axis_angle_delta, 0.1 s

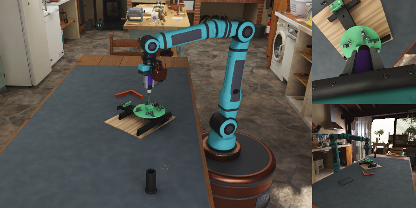R 518 211 213, 1 0 -100, -77 -64 -1, 29. Base. Camera 379 1782 846, 6 -90 -43, -100 -7 1

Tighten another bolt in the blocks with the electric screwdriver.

position: 0.0 0.0 0.1; rotation: 0.30 0.95 0.06 0.2; gripper: 0.0
